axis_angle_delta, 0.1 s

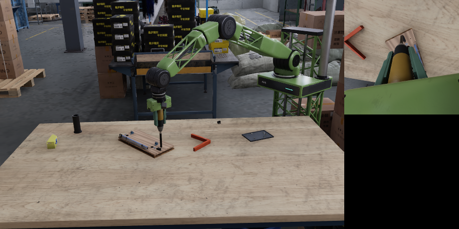R 1111 98 168, 0 -2 -100, 100 -2 0, 34. Base. Camera 1937 1464 845, -51 -78 -37, -83 56 -3

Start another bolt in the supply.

position: 0.3 -0.2 -0.4; rotation: 0.20 -0.98 0.04 0.1; gripper: 2.4
